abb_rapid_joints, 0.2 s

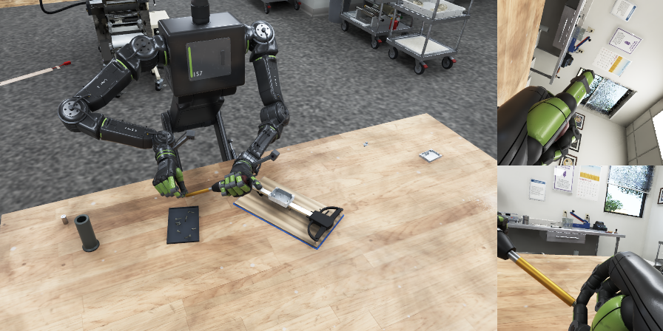R joints 51 58 -82 118 -23 -67 131, 548 -232 111, 71 24 -66, 67 -51 54, 0, tips 18 41 106, 19 54 107, 7 45 63, -11 43 56, -22 42 51. L joints 46 -3 -53 58 62 23 120, 652 -120 254, 31 -54 78, -89 13 44, 0, tips 68 -94 80, 21 -38 74, 5 -32 67, -11 -30 66, -29 -44 75. Torso joints 363. Base. Camera 1404 -378 907, -73 30 -62, 37 93 1
T_ROB_R: MoveAbsJ [51.5,58.4,-82.3,118.4,-22.7,-67.2,130.9], vmax, fine, tool0;
T_ROB_R: g_MoveTo 0.0;
T_ROB_R: Set_thumb [17.9,40.9,105.6];
T_ROB_R: Set_index [19.0,53.5,107.2];
T_ROB_R: Set_middle [6.6,45.2,62.5];
T_ROB_R: Set_ring [-10.5,42.8,55.7];
T_ROB_R: Set_little [-21.8,41.8,50.9];
T_ROB_L: MoveAbsJ [46.2,-3.0,-52.8,58.1,62.5,22.5,120.4], vmax, fine, tool0;
T_ROB_L: g_MoveTo 0.0;
T_ROB_L: Set_thumb [68.1,-94.1,79.7];
T_ROB_L: Set_index [21.2,-37.7,73.6];
T_ROB_L: Set_middle [4.9,-31.9,67.0];
T_ROB_L: Set_ring [-10.8,-30.2,65.7];
T_ROB_L: Set_little [-28.7,-44.2,74.7];
Set_torso [362.9];
Set_base [0.0,0.0,0.0];

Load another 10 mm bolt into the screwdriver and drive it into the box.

T_ROB_R: MoveAbsJ [51.7,58.6,-82.1,118.3,-22.5,-66.8,130.8], vmax, fine, tool0;
T_ROB_R: g_MoveTo 0.2;
T_ROB_R: Set_thumb [18.9,45.3,102.7];
T_ROB_R: Set_index [19.5,49.4,104.4];
T_ROB_R: Set_middle [6.6,45.0,62.8];
T_ROB_R: Set_ring [-10.7,43.1,55.3];
T_ROB_R: Set_little [-21.0,40.9,51.6];
T_ROB_L: MoveAbsJ [46.1,-3.1,-52.5,58.3,62.7,22.2,120.0], vmax, fine, tool0;
T_ROB_L: Set_thumb [64.6,-95.9,80.0];
T_ROB_L: Set_index [21.4,-38.1,70.2];
T_ROB_L: Set_middle [5.0,-34.4,63.0];
T_ROB_L: Set_ring [-11.0,-32.2,61.9];
T_ROB_L: Set_little [-28.8,-44.1,73.4];
Set_base [0.0,0.1,0.0];
